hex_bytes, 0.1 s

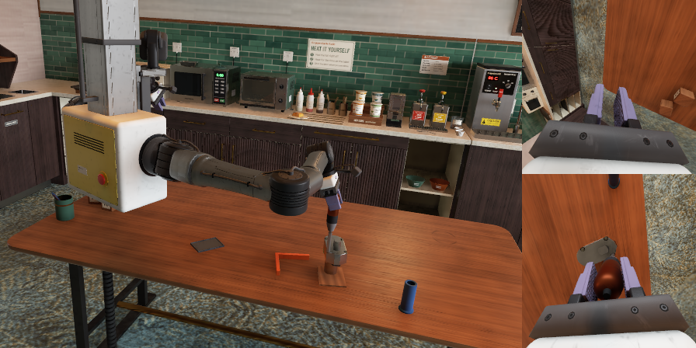R 277 554 1343, 37 92 -11, -27 0 -96, 36. L -440 398 2019, 22 82 53, -31 57 -76, 20. Base. Camera 867, 2 33 94, 100 -6 0

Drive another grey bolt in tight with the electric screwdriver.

8018008007F97F37FDB86800800800800800800C9F800800800
